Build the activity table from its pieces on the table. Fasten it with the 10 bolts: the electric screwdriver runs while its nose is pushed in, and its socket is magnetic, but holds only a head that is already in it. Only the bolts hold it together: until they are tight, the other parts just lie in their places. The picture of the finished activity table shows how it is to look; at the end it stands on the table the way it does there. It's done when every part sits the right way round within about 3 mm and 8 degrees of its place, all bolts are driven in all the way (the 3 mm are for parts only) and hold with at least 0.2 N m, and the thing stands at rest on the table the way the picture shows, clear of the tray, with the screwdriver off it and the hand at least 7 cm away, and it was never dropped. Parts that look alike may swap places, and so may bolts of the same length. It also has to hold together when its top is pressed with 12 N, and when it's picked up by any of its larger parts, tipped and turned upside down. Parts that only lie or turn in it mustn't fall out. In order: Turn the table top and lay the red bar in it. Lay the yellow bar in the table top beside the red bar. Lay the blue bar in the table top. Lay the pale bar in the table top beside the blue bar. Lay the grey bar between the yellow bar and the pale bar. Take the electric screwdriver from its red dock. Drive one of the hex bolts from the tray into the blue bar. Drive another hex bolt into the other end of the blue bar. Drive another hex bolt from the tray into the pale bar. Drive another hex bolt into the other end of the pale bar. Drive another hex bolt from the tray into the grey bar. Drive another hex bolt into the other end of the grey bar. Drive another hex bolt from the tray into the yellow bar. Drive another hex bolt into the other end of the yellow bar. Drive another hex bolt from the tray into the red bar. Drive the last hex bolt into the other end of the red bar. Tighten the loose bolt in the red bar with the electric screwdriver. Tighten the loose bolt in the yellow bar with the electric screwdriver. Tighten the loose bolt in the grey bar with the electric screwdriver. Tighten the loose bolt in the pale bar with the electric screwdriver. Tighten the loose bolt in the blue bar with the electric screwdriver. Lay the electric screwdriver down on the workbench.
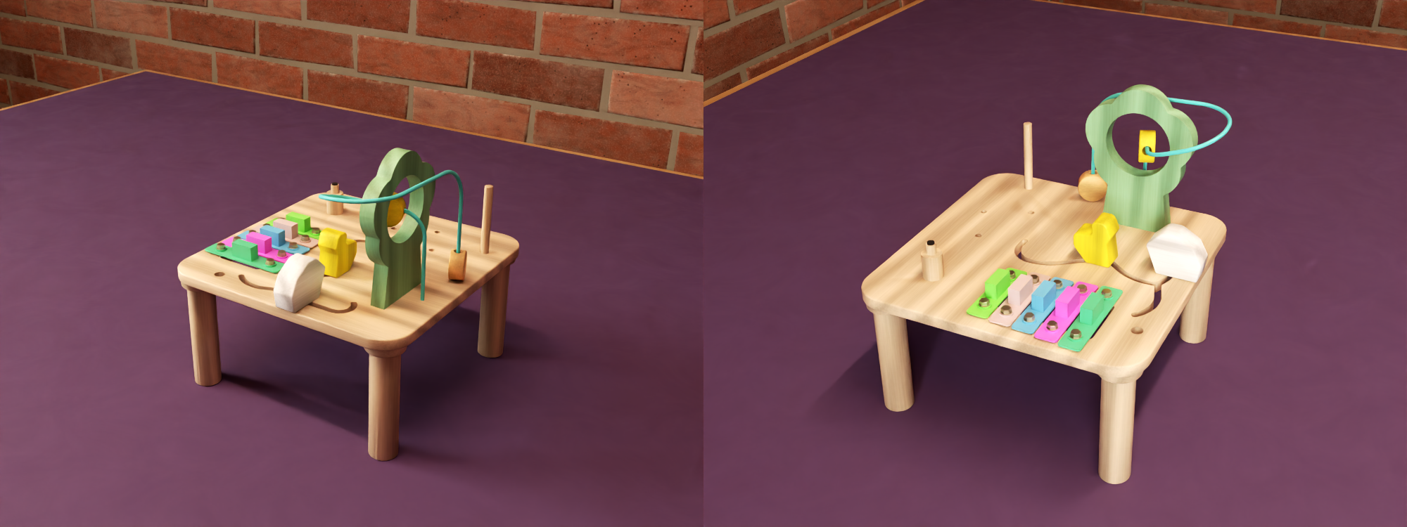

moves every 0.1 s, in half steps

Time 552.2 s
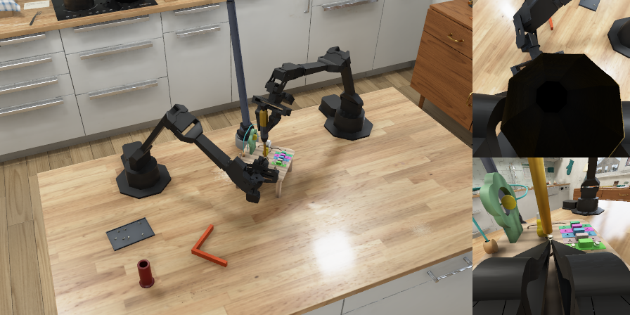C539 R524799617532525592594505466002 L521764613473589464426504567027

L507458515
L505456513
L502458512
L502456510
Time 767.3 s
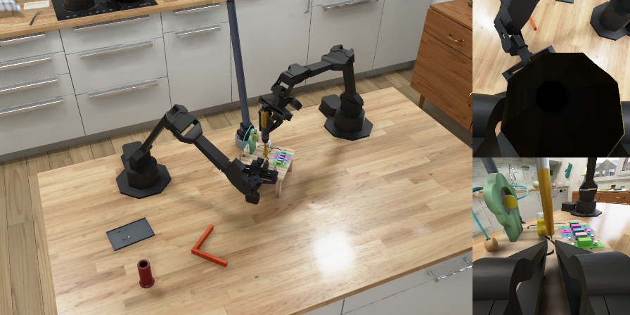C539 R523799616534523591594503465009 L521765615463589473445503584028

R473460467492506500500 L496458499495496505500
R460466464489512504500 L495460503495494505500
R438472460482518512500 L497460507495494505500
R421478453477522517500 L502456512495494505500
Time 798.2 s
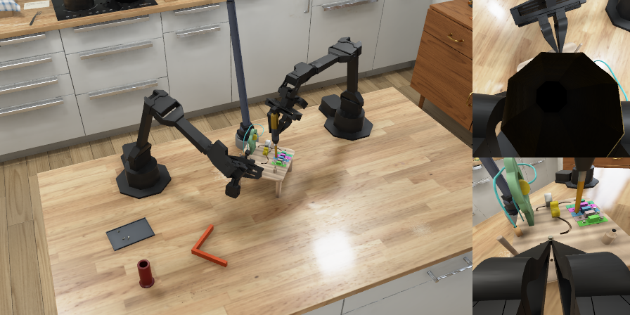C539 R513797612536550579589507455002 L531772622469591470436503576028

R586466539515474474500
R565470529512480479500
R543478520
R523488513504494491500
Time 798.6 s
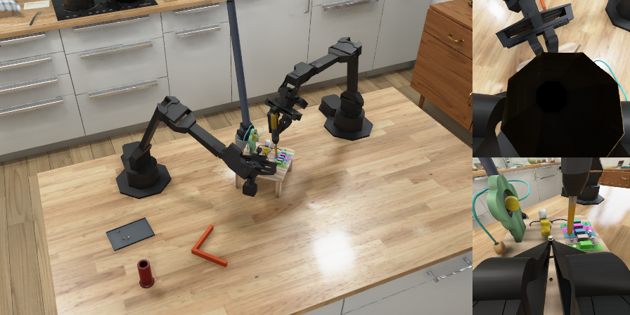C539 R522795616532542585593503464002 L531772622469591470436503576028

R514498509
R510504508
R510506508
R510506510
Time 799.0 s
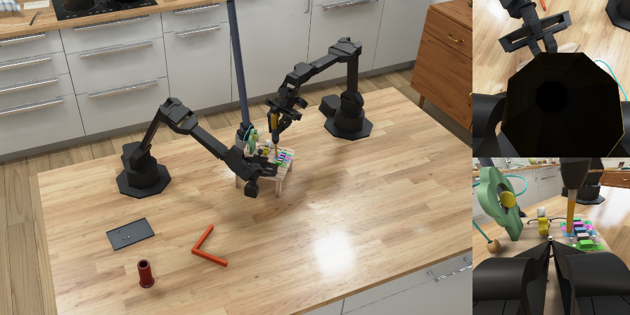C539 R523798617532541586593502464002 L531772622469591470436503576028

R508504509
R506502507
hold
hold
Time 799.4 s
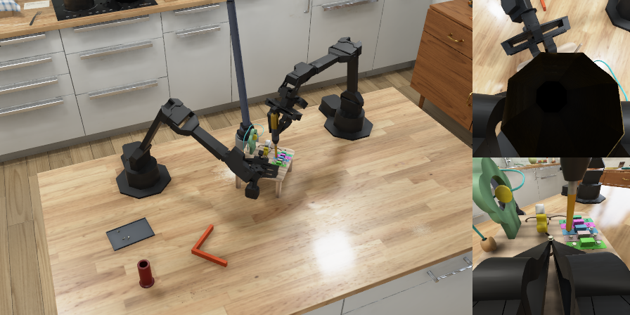C539 R523800618532541586594502465002 L531772622469591470436503576028

hold
hold
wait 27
L499466504
R505494503 L499470506
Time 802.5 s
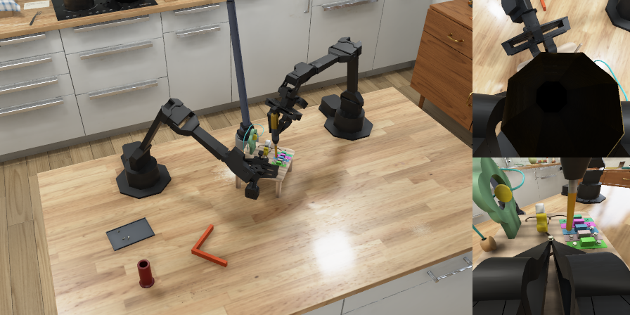C539 R523800618532541586594502465002 L531772622469590470436503576028

R504496501 L502476508
R502500498 L504480509
R501500494 L504488511
R501500494 L504494511
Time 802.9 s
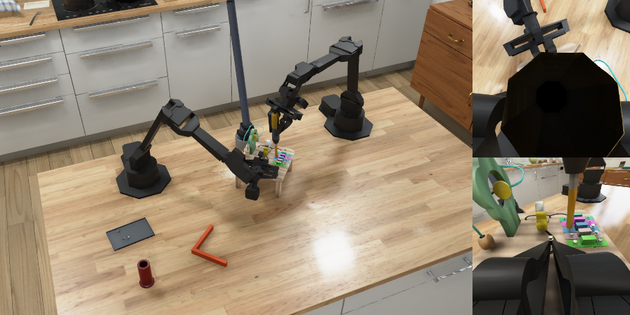C539 R523801618531541586594502465002 L531772622468590469436503576028

R500500492 L506502511
R501502494 L507506513
R499504494 L507512513
R497508495 L507514513
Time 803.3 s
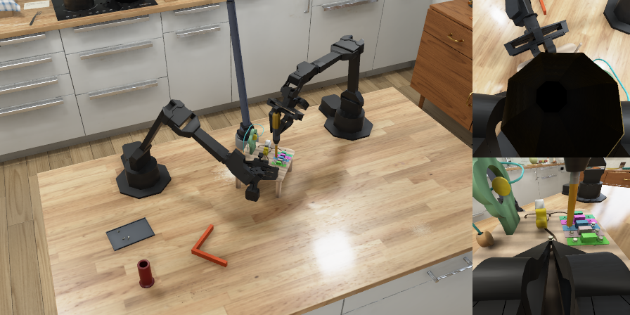C539 R523802617531540586594501465002 L532773623466588467436504576028

R496510493 L506516511
L506516511
hold
L504516509
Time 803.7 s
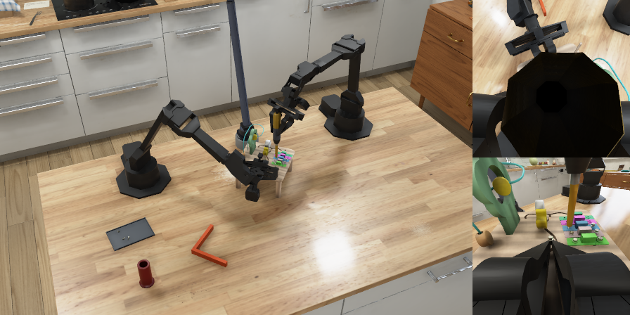C539 R523802617532539586594500465002 L532773623465588466435504576028

hold
hold
hold
hold
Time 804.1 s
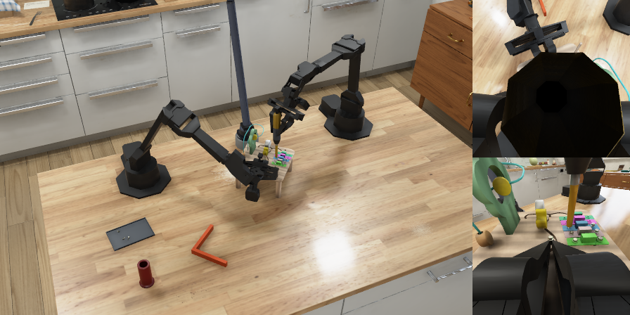C539 R523802617532539586594500465002 L532773623465588466435504576028

L504516509
hold
hold
hold
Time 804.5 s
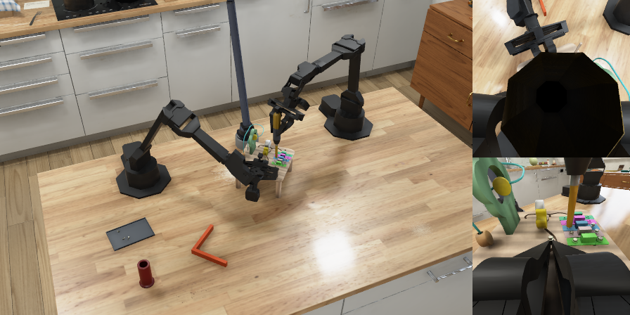C539 R523802617532539586594500465002 L532774623465588466435504576028

hold
hold
L504516509
hold
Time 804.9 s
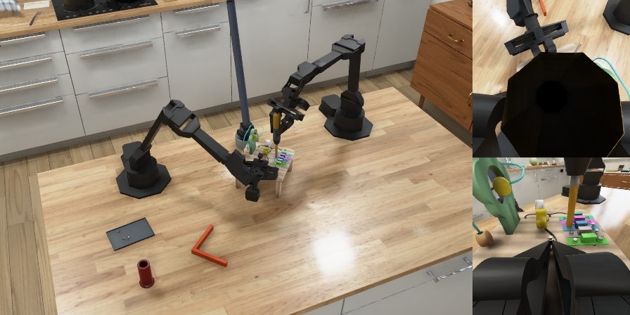C539 R523802617532539586594500465002 L532774623465588466435504576028

hold
L504516509
hold
L504516509
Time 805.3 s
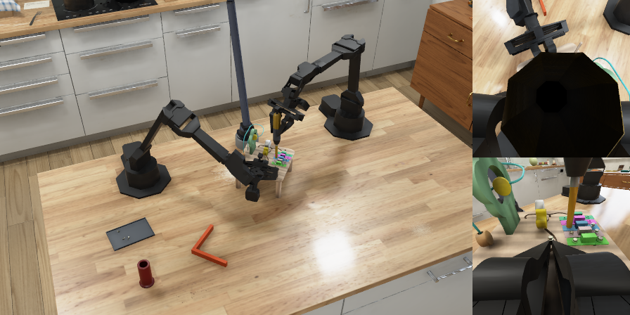C539 R523802617532539586594500465002 L532774623465588466435504576028

hold
L504518509
hold
hold
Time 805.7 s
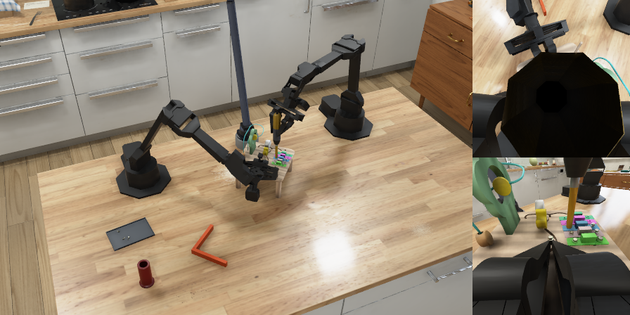C539 R523802617532539586594500465002 L533774623465587466435504576028

hold
hold
hold
hold
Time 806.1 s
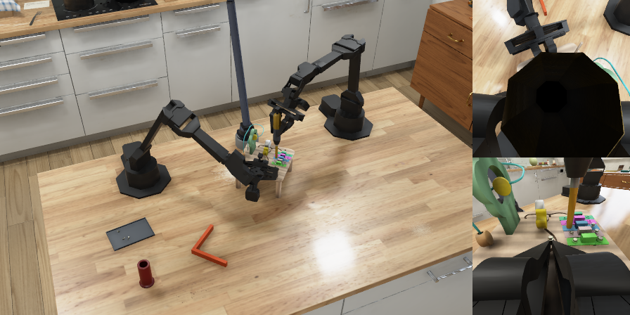C539 R523802617532539586594500465002 L533774623465587466435504576028

hold
hold
hold
hold
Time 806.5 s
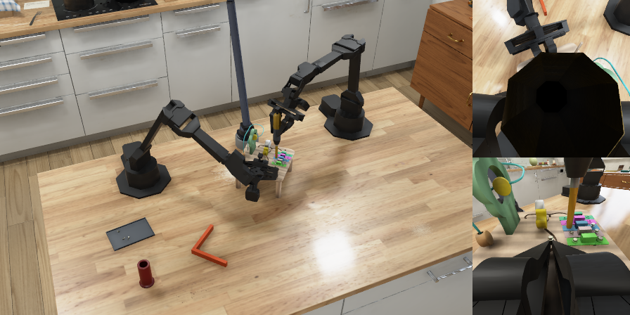C539 R523802617532539586594500465002 L533774623465587466435504576028

hold
hold
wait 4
L502514508
R497508495 L497504505
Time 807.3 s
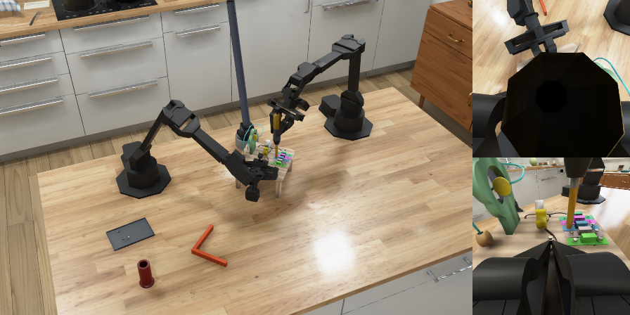C539 R523802617532539586594500465002 L533774623465587466435504576028

L492494500
R497506495 L490482492
L489472486
L488462482
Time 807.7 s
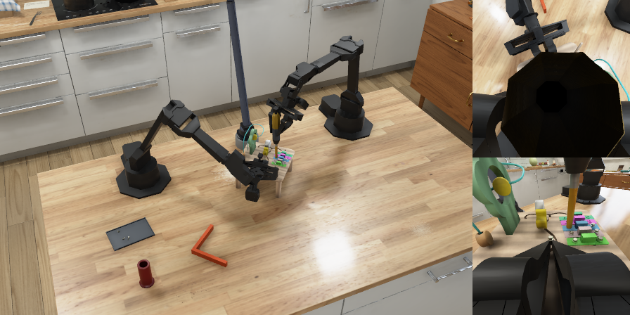C539 R523802617532539586594500465002 L532773622468590469435503576028

L488454482
L490446484
R497504495 L495440487
L496440489
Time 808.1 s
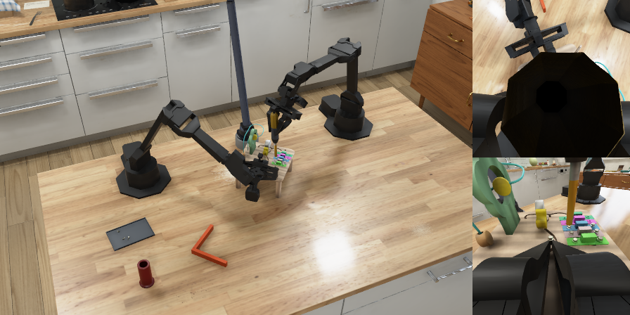C539 R523802617532539586594500465002 L531771621469591471436503577028

R497502496 L498454488
R502482498
R506464499
R507464494502500500500
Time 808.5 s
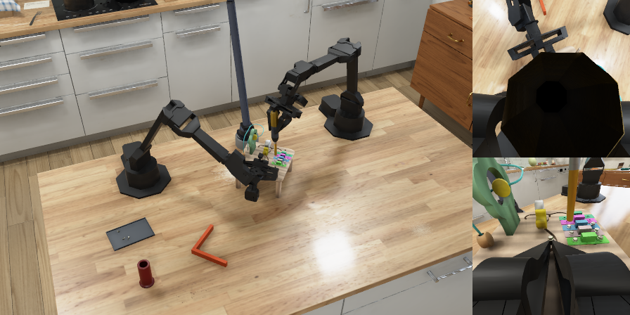C539 R523802617531540586593503464002 L530769621469590470436503577028

R506468491507500494500
R508470490512500489500
R508474488516502488500
R504480491518502488500
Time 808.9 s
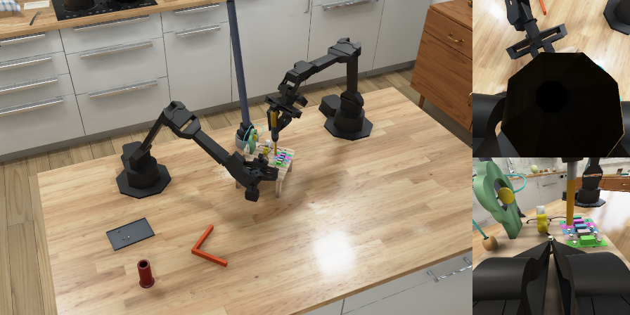C539 R523800617532534589594504465002 L530769620469590470436503577028

R503482493518502488500
R502486498
hold
hold
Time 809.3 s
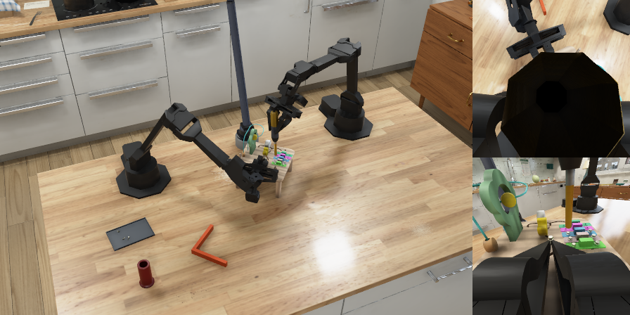C539 R523799617533527590594503465002 L530769620469590470436503577028

hold
hold
hold
hold
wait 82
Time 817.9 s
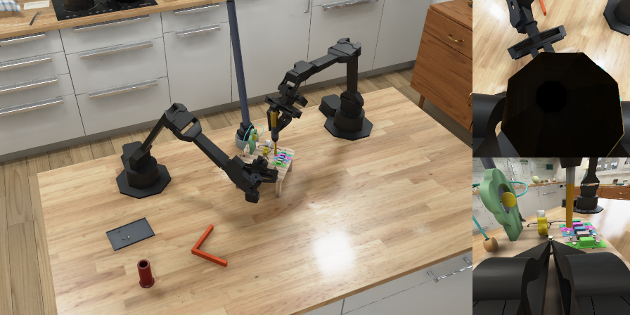C539 R523800617533527591594504465002 L530769620469590470436503576028

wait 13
L499466494
L496450493493502508500
L494436491
L492430489493504508500
L489434488493504508500
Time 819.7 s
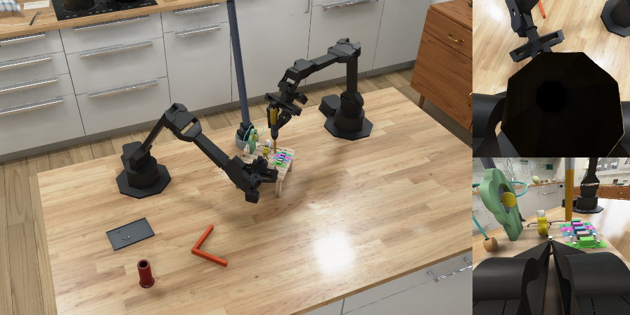C539 R523800617533527591594504465002 L530765620468590470437503577028

L487446484
L481458479493502508500
L476466474493504508500
L474468473494504509500
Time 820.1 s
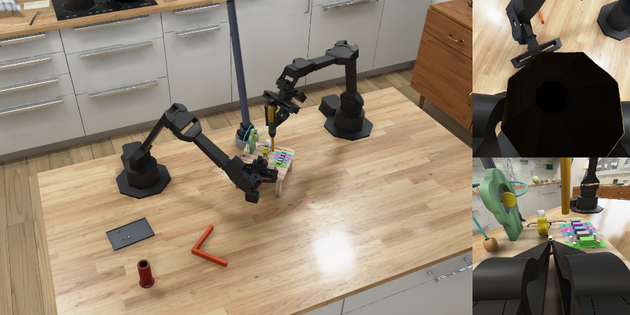C539 R523800617533527591594504465002 L527762618467590471438503578028

L471468471
L471466471494502509500
L471466471491504508500
L474466475
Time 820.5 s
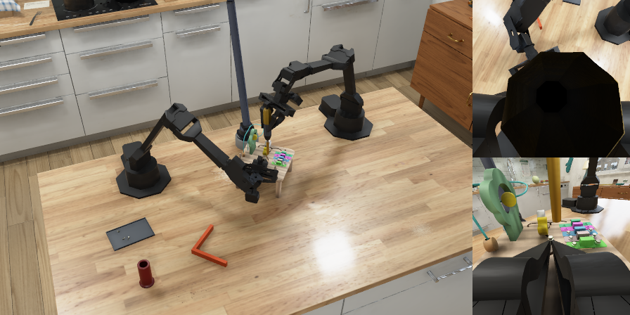C539 R523800617533527591594504465002 L523762614465589471439502579028

L482466481491504508500
hold
L498464498
L502464502493502508500
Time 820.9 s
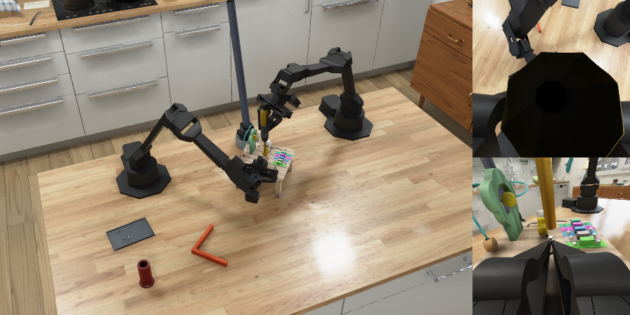C539 R523800617533527591594504465002 L521762612464589471441503580028

L503464504
L505464503
hold
hold
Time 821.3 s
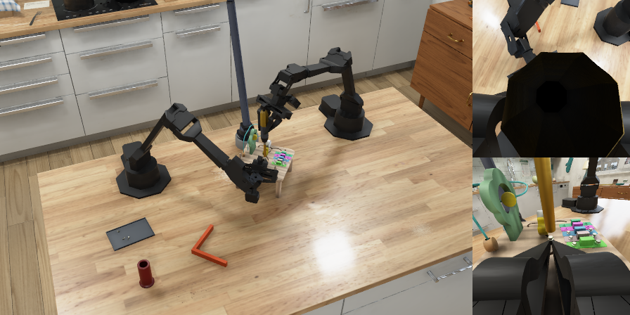C539 R523800617533527591594504465002 L520763612464589471441502581028

L506458501
hold
hold
L506454501
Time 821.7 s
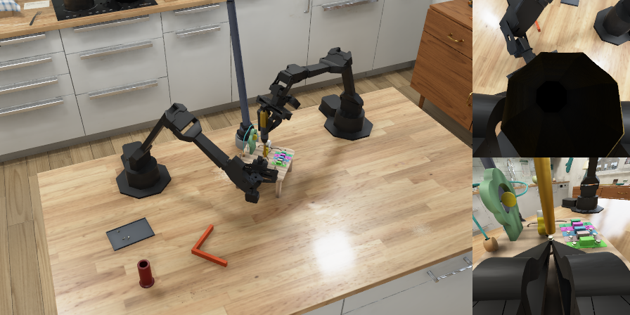C539 R523800617533527591594504465002 L520764612464589472441502581028

hold
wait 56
L504456501494506509500
L502458500494518509500
L500460498494528509500
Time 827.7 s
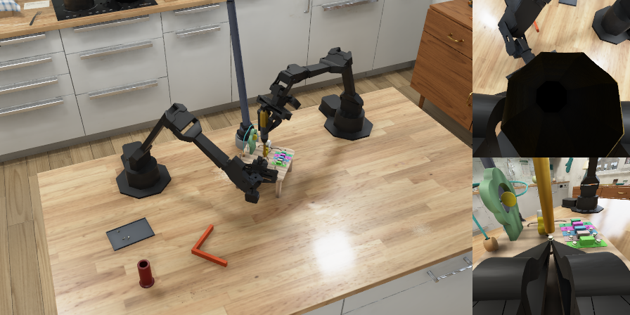C539 R523800617533527591594504465002 L520764613463589473444502583028

L501462496494532509500
L499464494496534511500
L497468496496534511500
L500468500498528509500
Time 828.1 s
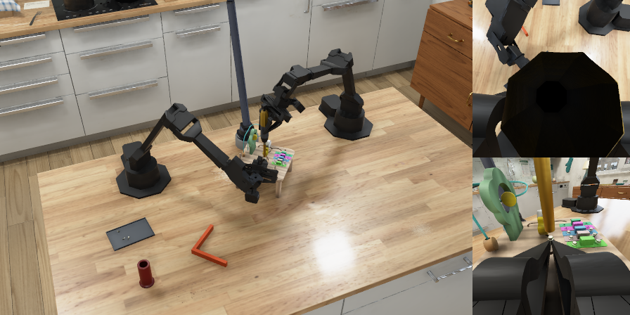C539 R523800617533527591594504465002 L520763613457588481461501592028

L503466505496518509500
L504464507
hold
hold
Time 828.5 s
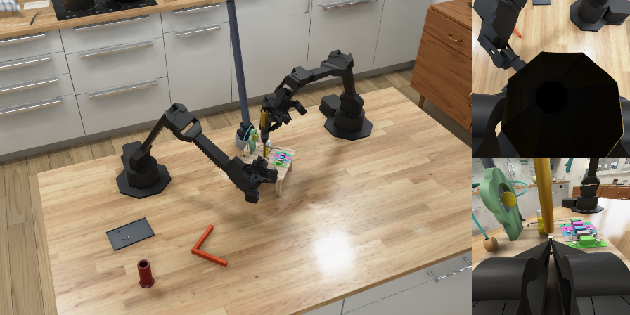C539 R523800617533527591594504465002 L520764613455588485468499595028

hold
hold
L503458504
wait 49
L503458505
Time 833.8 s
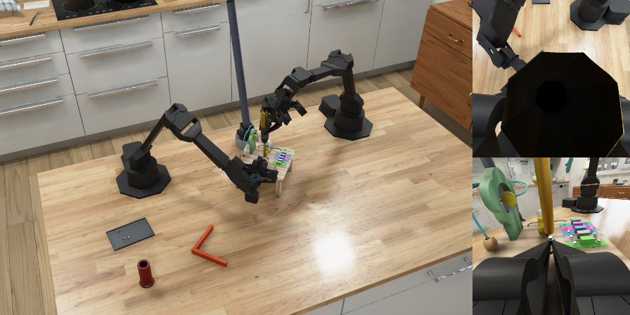C539 R523800617533527591594504465002 L520764613455588486468499595028

L502456510
L501456514
L501454516
L502454518
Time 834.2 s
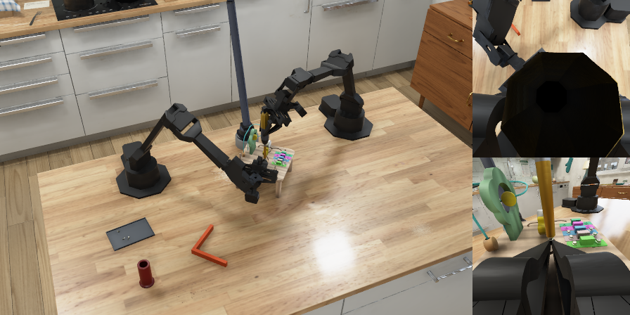C539 R523800617533527591594504465002 L521766614456589486468499595028

L501454516
L501456514
L504456509
L508456507
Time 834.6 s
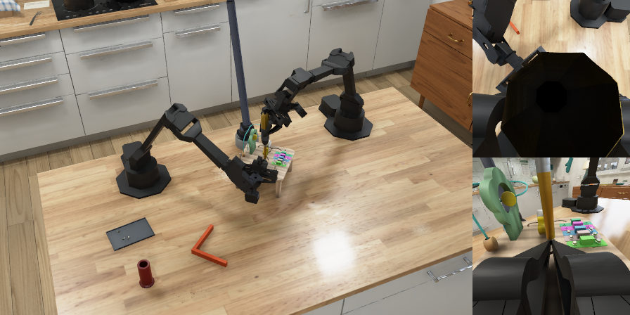C539 R523800617533527591594504465002 L521767614455588486468499595028

L509458506
L509462506
L509466504
L509468502
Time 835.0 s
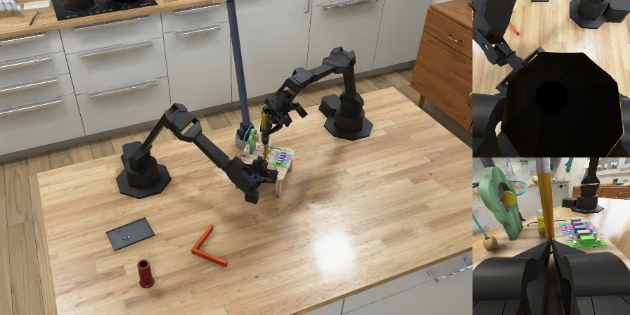C539 R523800617533527591594504465002 L521767615454588485468499595028

L509468502
L509468502495502505500
L506472501495508505500
L504478499495518505500
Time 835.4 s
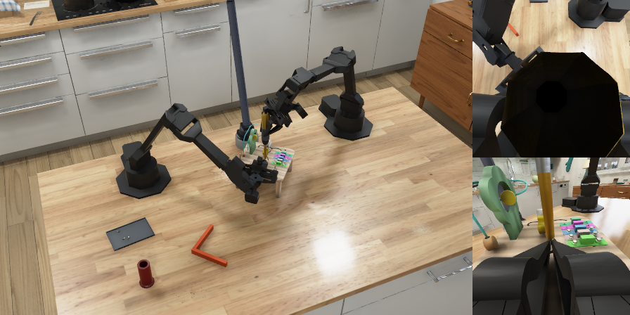C539 R523800617533527591594504465002 L521767615454587486471500596028

L504480499497524505500
L502482498497526505500
L501478496
L499474494496510503500
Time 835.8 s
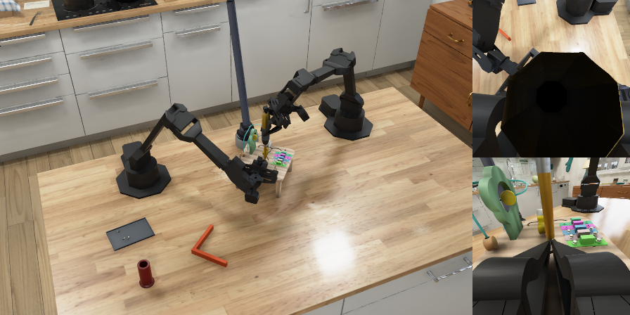C539 R523800617533527591594504465002 L521767616452587492483500599028

L499472494
hold
hold
hold
L501472496495500505500
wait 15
L500474498
L498474500
L496474501
L496472503
hold
hold
L496470503
L497470505
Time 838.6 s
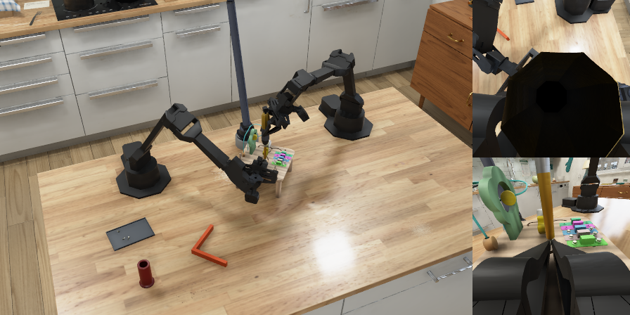C539 R523800617533527591594504465002 L521767615452588493484499599028

L497468507495492505500
L499466506495482505500
L501466506495476505500
L502466508493474506500
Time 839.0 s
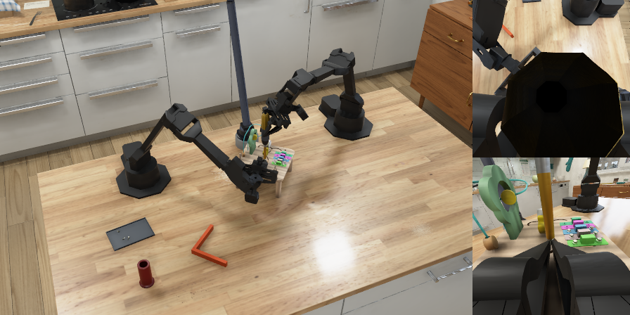C539 R523800617533527591594504465002 L521768615453588489475499597028

L497466505493480506500
L495468503
L492468502
hold
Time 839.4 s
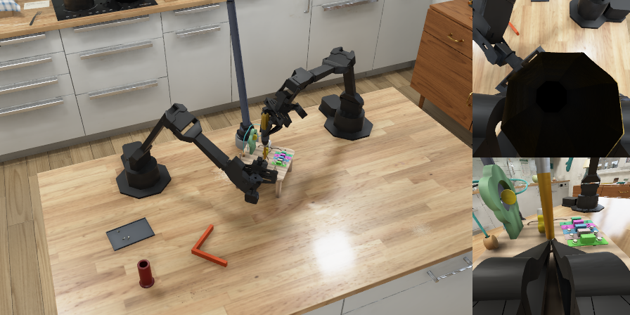C539 R523801617533527591594504465002 L521768615454588485468499595028

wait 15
L495466503
L498464502
L500470502495506505500
L502476500495516505500
L502480500495526505500
L502482498497528507500
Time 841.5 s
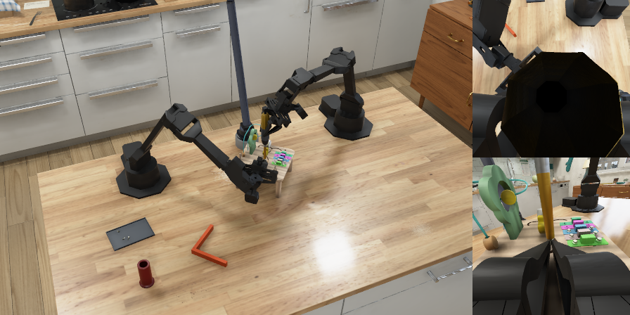C539 R523801617533527591594504465002 L521768615453588488475500597028

L501480496497524507500
L499476494
L499474494
hold
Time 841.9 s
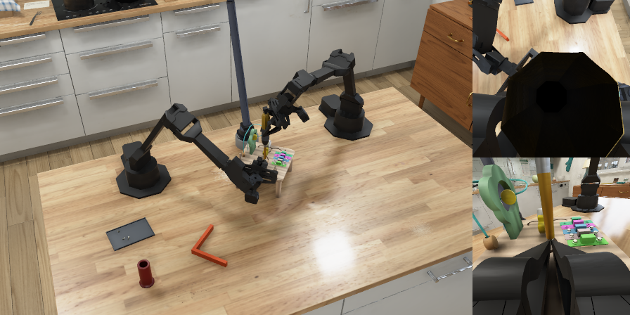C539 R523801617533527591594504465002 L521768615452587494485499599028

hold
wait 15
L500474498
L502476500495504505500
L502480500495512505500
